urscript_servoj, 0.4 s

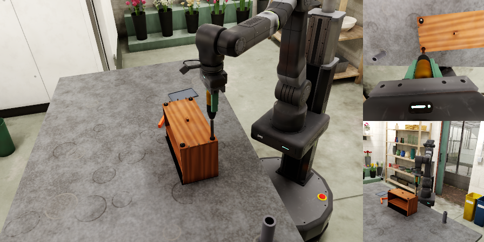R joints -1 21 68 0 90 32, 533 -55 324, 1 0 -100, -52 -85 0, 33. Torso joints 355. Base. Camera 1167 478 867, -55 -60 -59, -69 72 -8
servoj([-0.0210, 0.3742, 1.1874, 0.0005, 1.5774, 0.5668])
rq_move(180)
set_torso([0.355])
set_base([0.000, 0.000, 0.0000])

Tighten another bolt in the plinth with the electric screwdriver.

servoj([-0.0214, 0.3765, 1.1955, -0.0003, 1.5684, 0.5677])
rq_move(255)
set_base([0.000, 0.000, 0.0002])
